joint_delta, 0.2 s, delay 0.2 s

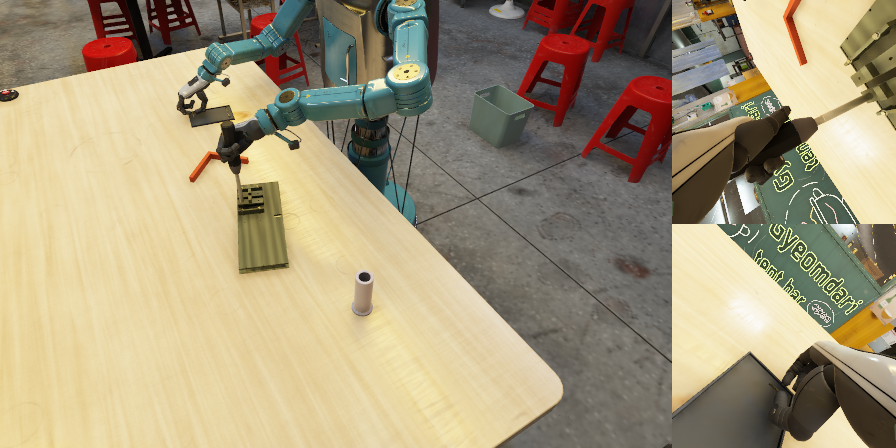R joints 32 27 -27 96 9 -66 37, 586 -248 6, 12 -2 -99, 99 -11 12, 4, tips 18 33 106, 18 60 108, 7 43 74. L joints 89 61 -97 105 6 -37 7, 656 317 186, 78 48 -39, -49 87 8, 0, tips 67 -95 78, 21 -31 72, 5 -29 61. Torso joints 256. Base. Camera 839 1181 833, -36 -61 -71, -87 50 1

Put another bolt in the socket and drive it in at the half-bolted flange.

R499500500499499504501501t500500500i500500500m500500500 L496437467564399322447500t497500502i500500493m500494496 T498 B500500500
